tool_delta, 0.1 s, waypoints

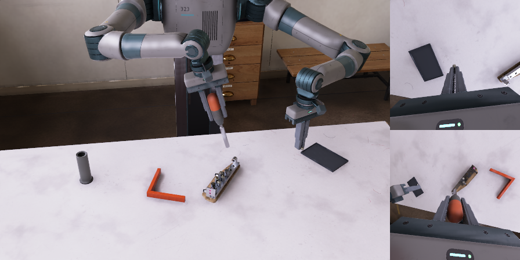R 68 771 1199, 27 96 4, -96 27 -4, 35. L 367 939 1257, 0 100 -1, -87 0 -49, 4. Base. Camera 1032, 0 57 82, 100 1 0

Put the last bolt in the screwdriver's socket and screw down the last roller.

R500501502500500500490 L480557490490527570496 B499500500
